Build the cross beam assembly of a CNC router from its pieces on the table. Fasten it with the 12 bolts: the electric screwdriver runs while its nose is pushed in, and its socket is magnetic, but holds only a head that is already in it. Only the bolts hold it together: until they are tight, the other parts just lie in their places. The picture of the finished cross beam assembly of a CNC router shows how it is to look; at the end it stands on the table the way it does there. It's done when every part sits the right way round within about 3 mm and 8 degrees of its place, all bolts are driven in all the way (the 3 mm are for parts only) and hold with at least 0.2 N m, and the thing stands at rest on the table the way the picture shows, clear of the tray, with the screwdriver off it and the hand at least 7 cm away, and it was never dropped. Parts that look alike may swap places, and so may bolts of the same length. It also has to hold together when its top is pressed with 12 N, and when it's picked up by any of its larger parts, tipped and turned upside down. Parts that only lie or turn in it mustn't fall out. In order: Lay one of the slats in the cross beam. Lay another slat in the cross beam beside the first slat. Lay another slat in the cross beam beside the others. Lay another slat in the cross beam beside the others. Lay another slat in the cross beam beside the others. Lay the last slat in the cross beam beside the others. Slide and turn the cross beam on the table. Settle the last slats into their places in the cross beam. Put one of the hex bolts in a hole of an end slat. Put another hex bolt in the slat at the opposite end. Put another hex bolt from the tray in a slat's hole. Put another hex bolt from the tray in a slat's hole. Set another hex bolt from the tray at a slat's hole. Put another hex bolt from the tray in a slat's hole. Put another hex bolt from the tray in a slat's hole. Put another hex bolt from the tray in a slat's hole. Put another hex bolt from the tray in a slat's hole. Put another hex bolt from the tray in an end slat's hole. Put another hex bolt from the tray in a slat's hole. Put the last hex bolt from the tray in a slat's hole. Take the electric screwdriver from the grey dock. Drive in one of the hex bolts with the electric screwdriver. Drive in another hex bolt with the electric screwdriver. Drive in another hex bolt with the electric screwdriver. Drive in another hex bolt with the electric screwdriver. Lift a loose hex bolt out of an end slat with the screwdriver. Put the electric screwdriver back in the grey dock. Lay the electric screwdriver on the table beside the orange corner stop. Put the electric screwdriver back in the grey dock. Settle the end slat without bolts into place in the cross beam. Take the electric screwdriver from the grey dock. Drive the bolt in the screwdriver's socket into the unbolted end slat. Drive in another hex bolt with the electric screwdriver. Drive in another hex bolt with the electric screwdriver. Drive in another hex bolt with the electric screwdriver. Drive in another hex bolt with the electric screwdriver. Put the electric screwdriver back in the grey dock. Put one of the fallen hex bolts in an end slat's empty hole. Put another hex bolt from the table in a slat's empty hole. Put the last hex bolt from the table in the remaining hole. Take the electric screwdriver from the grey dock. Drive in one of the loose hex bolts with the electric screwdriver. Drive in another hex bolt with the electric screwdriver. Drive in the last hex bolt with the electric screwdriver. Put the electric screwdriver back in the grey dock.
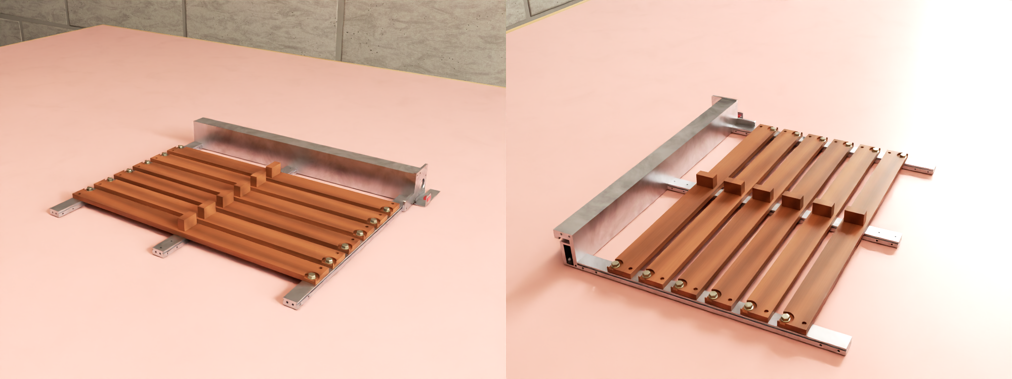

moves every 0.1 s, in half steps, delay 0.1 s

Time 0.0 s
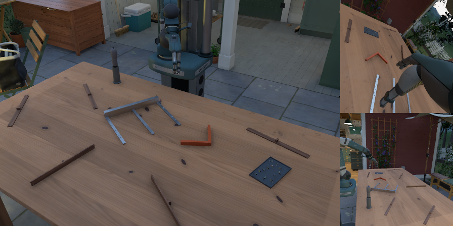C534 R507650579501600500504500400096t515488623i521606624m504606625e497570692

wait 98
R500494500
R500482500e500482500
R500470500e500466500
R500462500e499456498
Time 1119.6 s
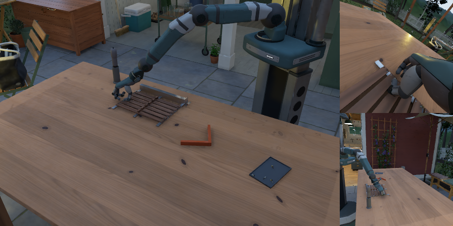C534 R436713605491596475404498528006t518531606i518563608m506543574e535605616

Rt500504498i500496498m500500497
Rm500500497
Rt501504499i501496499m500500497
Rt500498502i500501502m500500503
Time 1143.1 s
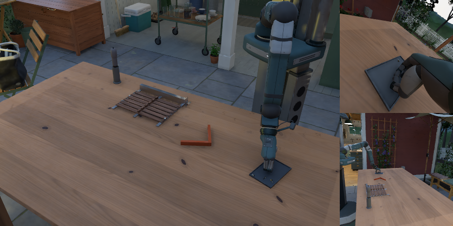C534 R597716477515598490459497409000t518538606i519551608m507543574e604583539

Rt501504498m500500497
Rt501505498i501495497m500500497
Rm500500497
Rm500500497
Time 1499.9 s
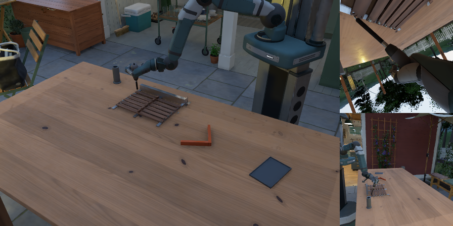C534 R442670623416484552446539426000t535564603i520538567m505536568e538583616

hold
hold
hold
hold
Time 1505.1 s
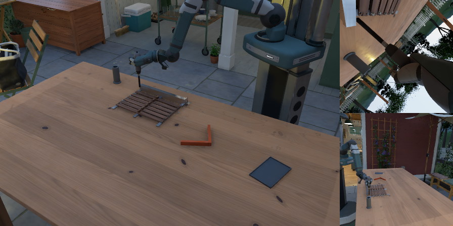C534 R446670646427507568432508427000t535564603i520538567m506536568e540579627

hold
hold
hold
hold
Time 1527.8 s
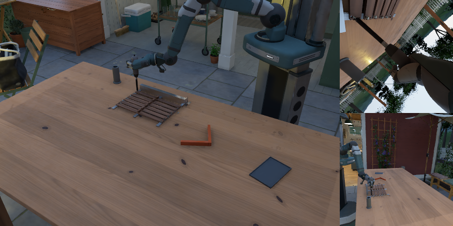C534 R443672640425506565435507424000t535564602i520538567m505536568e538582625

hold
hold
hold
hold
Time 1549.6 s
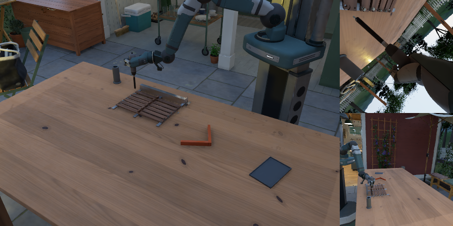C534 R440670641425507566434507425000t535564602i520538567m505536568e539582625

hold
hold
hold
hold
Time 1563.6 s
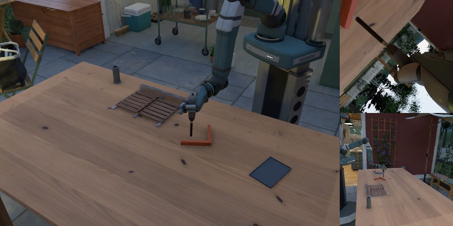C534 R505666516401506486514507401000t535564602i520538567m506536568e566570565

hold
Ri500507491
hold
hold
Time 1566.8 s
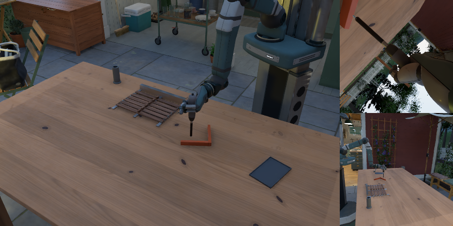C534 R505666516401506486514507401000t535564602i520538567m505536569e566570565

R499508478499496503500
R499512478499496503500
R500514484498498501500
R502514492
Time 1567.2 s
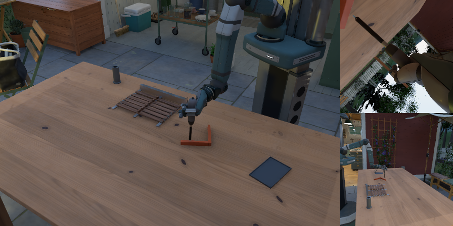C534 R505668512401504484516507402000t535564602i520538567m505536569e566573563

R504510498
hold
R500500500499500498500
R500500500
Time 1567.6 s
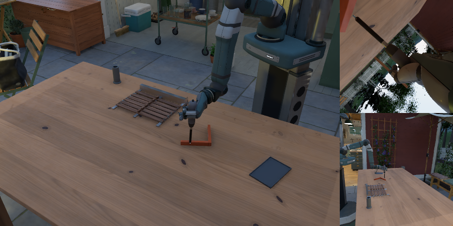C534 R505670511401504484516506402000t535564602i520538567m505536569e565576562

hold
hold
hold
hold
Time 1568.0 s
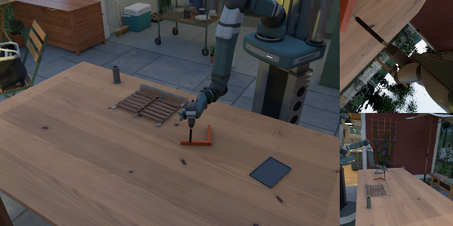C534 R505670511401504484516506402000t535564602i520538567m505536569e565576562

hold
hold
hold
hold
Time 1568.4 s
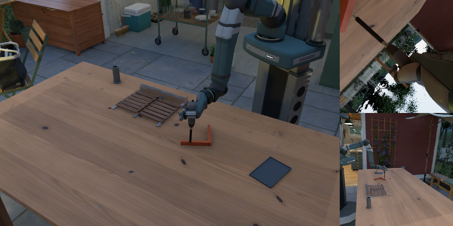C534 R505670511401504484516506402000t535564602i520538567m505536569e565576562

hold
hold
hold
hold
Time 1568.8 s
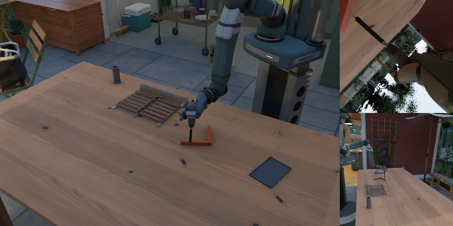C534 R505670511401504484516506402000t535564602i520538567m505536569e565576562

hold
hold
hold
hold
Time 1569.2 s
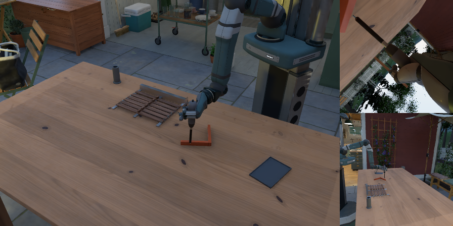C534 R505670511401504484516506402000t535564602i520538567m505536569e565576562

R501498502m500508489
R502498504
R501498506
R500498509
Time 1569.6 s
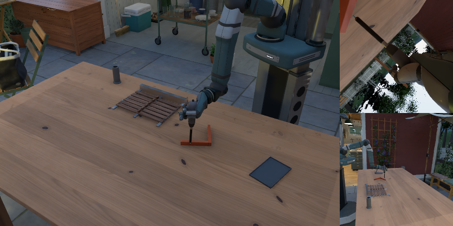C534 R506670512401504484516506402000t535564602i520538567m505536568e565576562

R500500509500500500500
R500500509
R499498507
R499496507501500497500
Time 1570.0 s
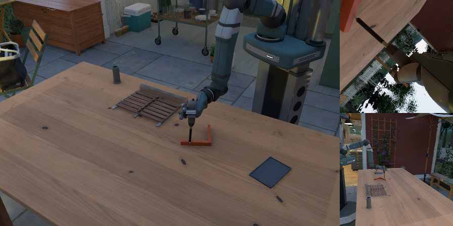C534 R506670513401503485516506401000t535564602i520538567m505536568e565576562

R502498508
R501498506500500500500
R500498504
R501498502502500499500
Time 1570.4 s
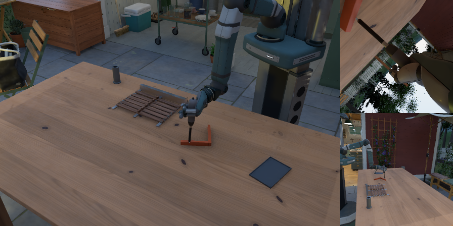C534 R505670515401503485515505401000t535564602i520538567m505536568e564575563

hold
hold
Ri500507490
hold
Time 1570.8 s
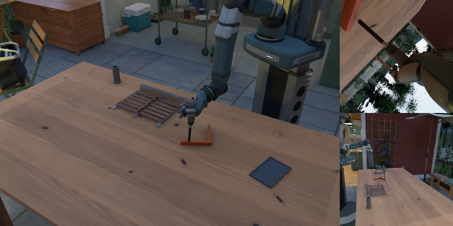C534 R505670515401503485515505401000t535564602i520538568m505536568e564575563

Rm500508490
hold
hold
hold
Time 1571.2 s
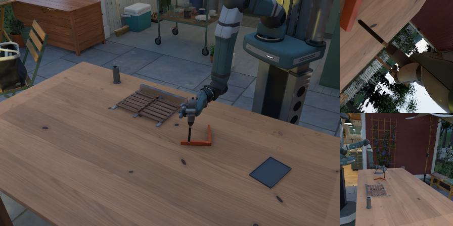C534 R505670515401503485515505401000t535564602i520538567m505536568e564575563

hold
hold
hold
hold
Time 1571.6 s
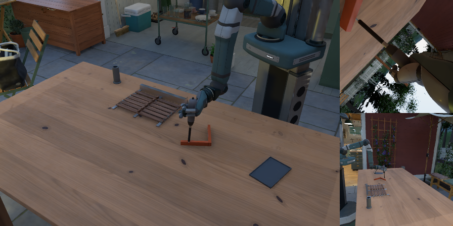C534 R505670515401503485515505401000t535564602i520538567m505536568e564575563

Rm500509490
hold
hold
hold
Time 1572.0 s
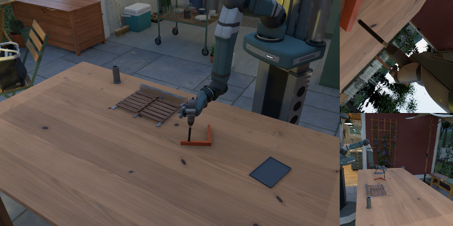C534 R505670515401503485515505401000t535564602i520538568m505536568e564575563

hold
hold
hold
hold
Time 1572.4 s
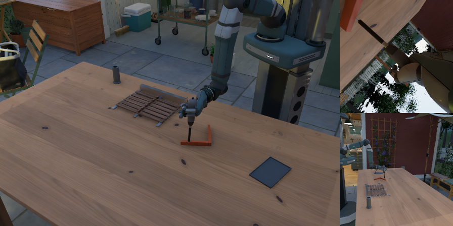C534 R505670515401503485515505401000t535564602i520538568m505536568e564575563

hold
hold
hold
hold
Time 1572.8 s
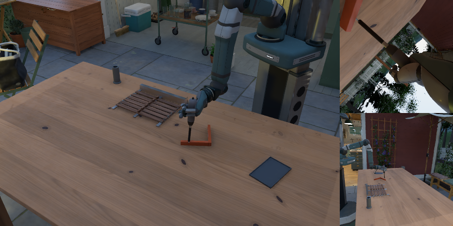C534 R505670515401503485515505401000t535564602i520538568m505536568e564575563

hold
hold
hold
hold
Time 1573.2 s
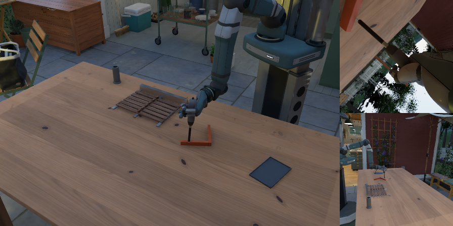C534 R505670515401503485515505401000t535564602i520538568m505536568e564575563

hold
hold
hold
hold
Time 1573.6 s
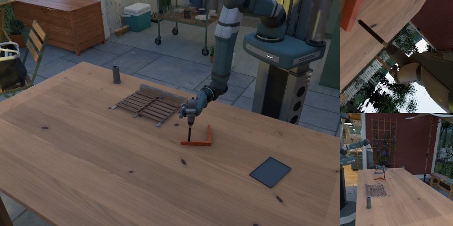C534 R505670515401503485515505401000t535564602i520538568m505536568e564575563

hold
Ri500507489
hold
hold
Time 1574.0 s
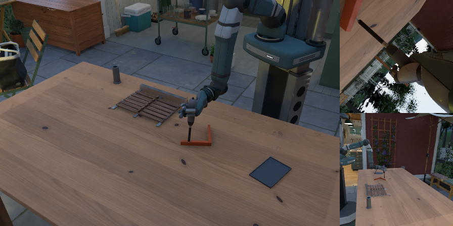C534 R505670515401503485515505401000t535564602i520538567m505536568e564575563

hold
hold
hold
hold
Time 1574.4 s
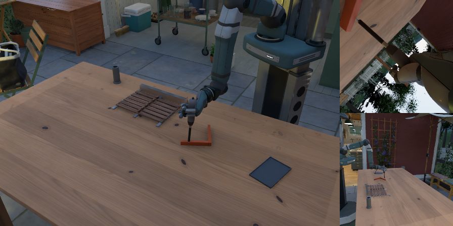C534 R505670515401503485515505401000t535564602i520538567m505536568e564575563

hold
hold
hold
hold
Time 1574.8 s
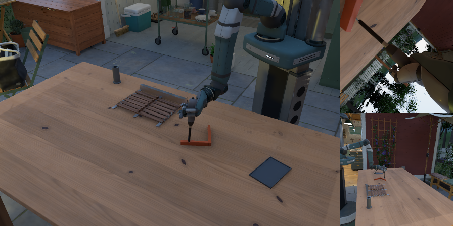C534 R505670515401503485515505401000t535564602i520538567m505536568e564575563

hold
R503500501
R502502504
hold
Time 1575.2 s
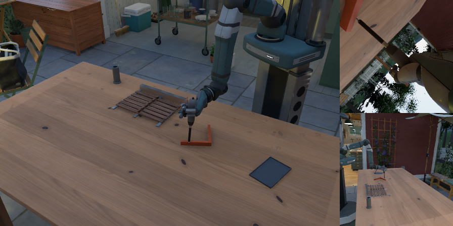C534 R505670515401503486515505401000t535564602i520538567m505536568e564576563

R502500504
R503500505502500499500i501507490m500509491
R503498505
R502498504
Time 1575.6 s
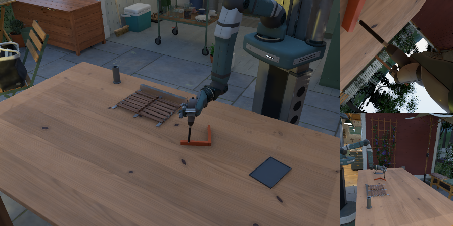C534 R505670516401503486514505401000t535564602i520538567m506536568e564576563

hold
hold
hold
Ri500507489
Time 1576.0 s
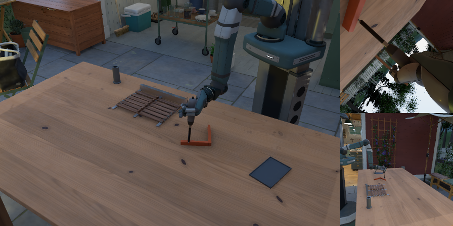C534 R505670517401503486514505401000t535564602i521539567m506536569e564576563

hold
hold
Rm500508490
hold
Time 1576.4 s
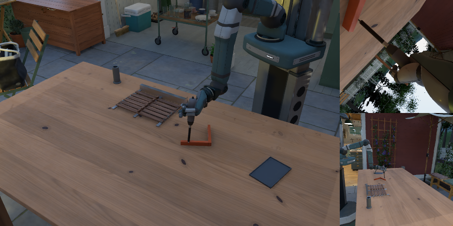C534 R505670517401503486514505401000t535564602i520539567m506536569e564576563

Ri499507489
hold
hold
hold
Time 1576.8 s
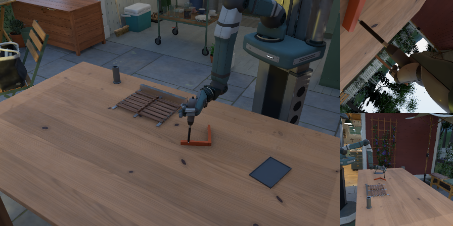C534 R505670517401503486514505401000t535564602i520539567m506536568e564576563

Rm499509490
hold
hold
hold
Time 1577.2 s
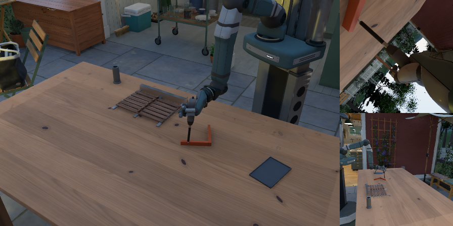C534 R505670517401503486514505401000t535564602i520539567m505536568e564576563

hold
Ri500506489
hold
R503500501
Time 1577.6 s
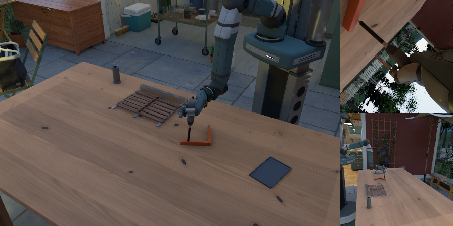C534 R505670517401503486514504401000t535564602i520539567m505536568e564576563

R504500503504500498500
R505500504m500509490
R505500504
R503500505
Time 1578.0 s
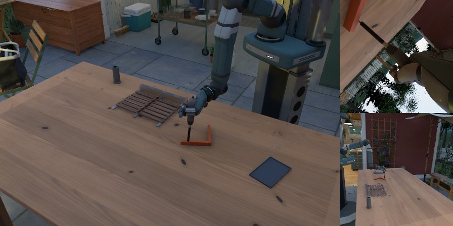C534 R505670517401503487514504401000t535564602i520539567m505536568e564576563

R503500505i501506489m500509490
hold
hold
hold
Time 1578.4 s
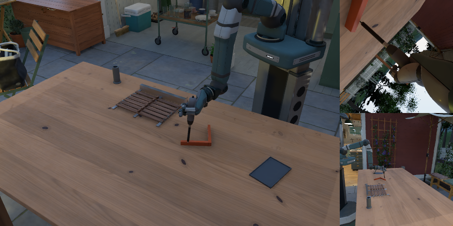C534 R505670518401503487513504401000t535564602i521538567m506536568e563576563

R504500500i500506489
hold
hold
Ri499506489
